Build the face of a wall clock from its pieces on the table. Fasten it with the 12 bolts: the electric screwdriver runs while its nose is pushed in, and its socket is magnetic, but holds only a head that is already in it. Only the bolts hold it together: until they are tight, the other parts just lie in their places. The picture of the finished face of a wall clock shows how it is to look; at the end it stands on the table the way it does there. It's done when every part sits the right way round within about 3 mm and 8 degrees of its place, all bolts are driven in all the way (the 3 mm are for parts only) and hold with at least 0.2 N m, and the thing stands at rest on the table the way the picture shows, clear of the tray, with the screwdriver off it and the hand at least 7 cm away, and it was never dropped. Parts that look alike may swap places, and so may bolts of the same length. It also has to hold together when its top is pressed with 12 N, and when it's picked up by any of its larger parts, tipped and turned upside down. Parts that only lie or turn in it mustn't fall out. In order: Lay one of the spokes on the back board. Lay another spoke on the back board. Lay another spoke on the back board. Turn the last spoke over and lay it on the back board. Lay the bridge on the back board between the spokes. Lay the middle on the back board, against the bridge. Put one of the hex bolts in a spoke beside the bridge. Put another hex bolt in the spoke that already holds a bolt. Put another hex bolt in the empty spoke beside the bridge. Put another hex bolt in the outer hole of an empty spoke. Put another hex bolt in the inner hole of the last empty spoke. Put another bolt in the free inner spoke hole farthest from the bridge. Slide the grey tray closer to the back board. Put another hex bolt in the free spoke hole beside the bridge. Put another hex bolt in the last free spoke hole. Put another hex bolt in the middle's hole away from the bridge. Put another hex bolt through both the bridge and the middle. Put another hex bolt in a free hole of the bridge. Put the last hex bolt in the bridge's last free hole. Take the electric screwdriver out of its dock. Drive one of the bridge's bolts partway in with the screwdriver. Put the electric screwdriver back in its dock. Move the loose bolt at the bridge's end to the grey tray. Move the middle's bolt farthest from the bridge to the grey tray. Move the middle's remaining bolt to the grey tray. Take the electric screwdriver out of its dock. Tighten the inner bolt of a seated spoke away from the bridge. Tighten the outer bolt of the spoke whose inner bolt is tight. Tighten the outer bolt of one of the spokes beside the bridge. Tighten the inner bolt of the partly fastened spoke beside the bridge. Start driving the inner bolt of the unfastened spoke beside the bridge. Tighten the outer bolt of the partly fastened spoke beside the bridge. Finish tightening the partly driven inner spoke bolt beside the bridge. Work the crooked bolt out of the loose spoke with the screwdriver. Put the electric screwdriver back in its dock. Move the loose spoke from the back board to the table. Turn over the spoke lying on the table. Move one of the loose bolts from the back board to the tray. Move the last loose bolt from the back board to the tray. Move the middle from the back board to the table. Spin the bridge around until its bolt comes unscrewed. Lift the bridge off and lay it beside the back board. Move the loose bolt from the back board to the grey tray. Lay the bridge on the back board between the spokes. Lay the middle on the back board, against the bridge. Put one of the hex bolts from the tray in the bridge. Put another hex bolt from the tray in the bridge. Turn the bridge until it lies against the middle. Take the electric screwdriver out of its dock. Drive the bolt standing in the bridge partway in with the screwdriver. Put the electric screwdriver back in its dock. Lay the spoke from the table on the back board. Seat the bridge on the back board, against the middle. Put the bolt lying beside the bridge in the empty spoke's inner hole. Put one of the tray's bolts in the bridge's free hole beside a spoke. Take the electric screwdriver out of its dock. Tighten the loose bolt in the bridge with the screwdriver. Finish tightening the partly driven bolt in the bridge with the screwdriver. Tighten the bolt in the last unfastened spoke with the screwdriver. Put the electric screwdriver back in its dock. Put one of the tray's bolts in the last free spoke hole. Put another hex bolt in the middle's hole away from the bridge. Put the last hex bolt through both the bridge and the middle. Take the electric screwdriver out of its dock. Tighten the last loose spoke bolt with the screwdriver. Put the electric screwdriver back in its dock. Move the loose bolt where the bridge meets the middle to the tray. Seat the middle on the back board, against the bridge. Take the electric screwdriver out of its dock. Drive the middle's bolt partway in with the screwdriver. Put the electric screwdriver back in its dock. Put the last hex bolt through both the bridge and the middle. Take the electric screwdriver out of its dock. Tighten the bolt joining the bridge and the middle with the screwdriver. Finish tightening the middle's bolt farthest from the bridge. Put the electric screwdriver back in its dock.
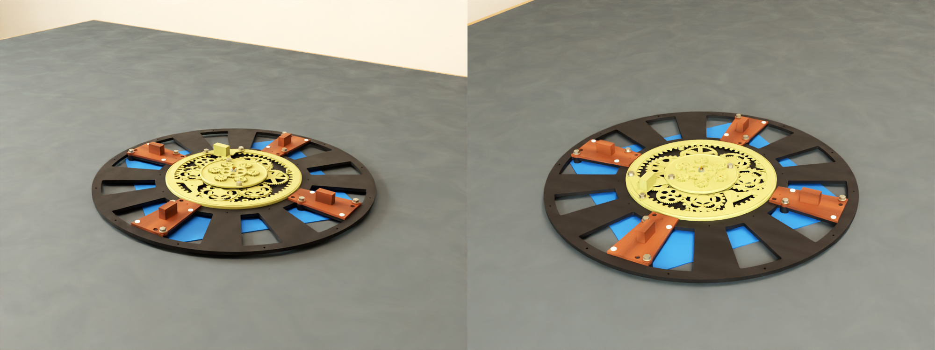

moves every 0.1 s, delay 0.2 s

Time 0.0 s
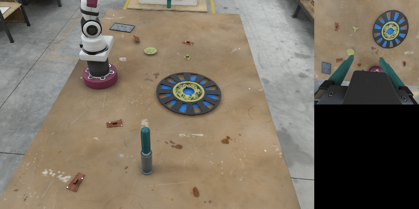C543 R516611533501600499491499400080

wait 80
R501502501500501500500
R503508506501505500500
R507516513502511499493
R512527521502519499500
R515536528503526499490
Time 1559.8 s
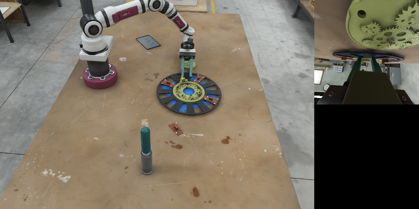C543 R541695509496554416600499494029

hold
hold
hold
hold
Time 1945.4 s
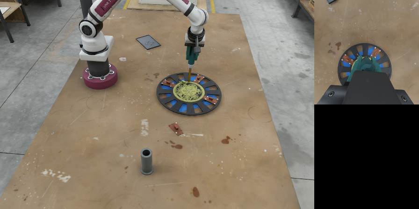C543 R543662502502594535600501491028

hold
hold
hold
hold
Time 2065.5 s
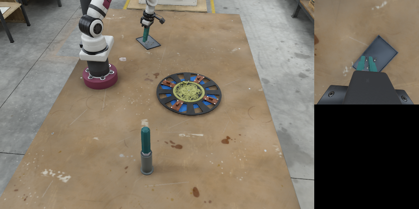C543 R484691595482598509541499591011

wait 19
R502501499
R506505497
R510508496
R509509496
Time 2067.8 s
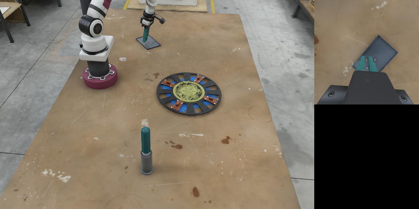C543 R484691595482598509541499591011

R506508497
R503506498
R501505499
hold
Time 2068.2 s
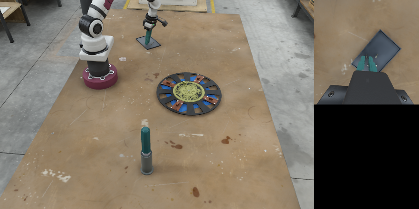C543 R488695593481598509541499591011

hold
hold
hold
hold
hold
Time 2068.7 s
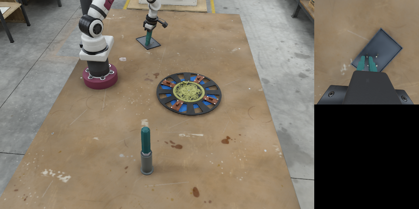C543 R488696593482598509541499591011

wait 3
R500502501
R500503501
hold
R500502501500500500489
hold
hold
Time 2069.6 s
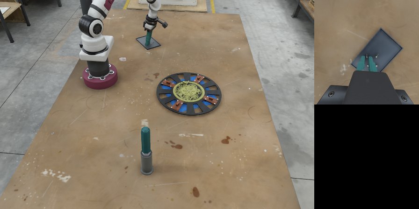C543 R488696593482598509541499591011

R500502500
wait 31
R500499500
R500494499
R502487495497501500500
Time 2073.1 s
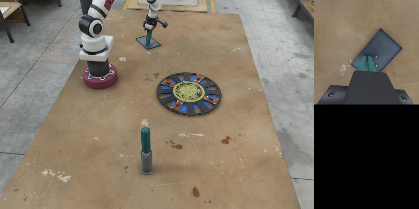C543 R488696593481598509541499591006

R505482487492502500500
R509484475485504499500
R514490459476507498500
R518494447469508496500
